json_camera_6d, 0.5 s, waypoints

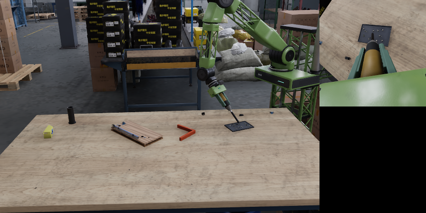R 412 -6 1987, 50 83 -22, -73 28 -62, 34. Base. Camera 845, -3 -93 -37
{"arm": {"position": [0.412, -0.006, 1.987], "rotation": [0.460, -0.477, -0.749, -0.731, 0.276, -0.624], "gripper": 0.034}, "base": [0.000, 0.000, 0.000]}

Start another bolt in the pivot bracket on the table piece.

{"arm": {"position": [0.413, -0.003, 1.981], "rotation": [0.464, -0.483, -0.743, -0.722, 0.279, -0.633], "gripper": 0.023}, "base": [0.000, 0.000, 0.000]}
